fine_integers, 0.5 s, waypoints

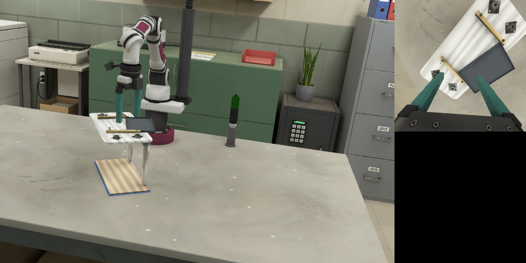R 477 32 244, -2 -1 -100, -94 35 1, 80. Camera 1778 473 669, -94 -15 -32, -19 98 9
47746,3197,24368,17798,-25624,48,7961

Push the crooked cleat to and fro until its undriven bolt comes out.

50509,2153,24261,22280,-21909,75,8000
